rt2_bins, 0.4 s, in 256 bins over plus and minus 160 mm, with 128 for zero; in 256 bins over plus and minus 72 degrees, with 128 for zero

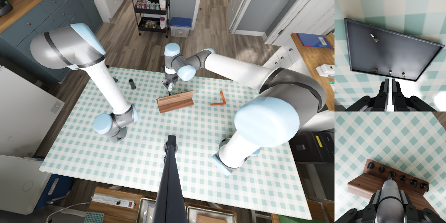R 412 63 192, 1 1 -100, 71 -70 0, 35. L 493 666 44, -37 2 -93, -6 -100 0, 6. Camera -100 9 842, 42 6 -91, 15 -99 0

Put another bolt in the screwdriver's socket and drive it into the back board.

0 130 127 125 128 128 128 176 128 128 123 128 128 128 232
